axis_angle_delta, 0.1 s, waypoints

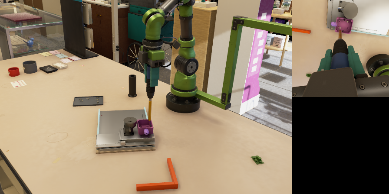R 334 121 258, 1 0 -100, -26 -97 0, 32. Camera 991 820 658, -60 -67 -44, -75 66 2

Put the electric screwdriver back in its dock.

position: -0.3 -0.5 0.5; rotation: -0.53 0.85 0.00 0.5; gripper: 0.0
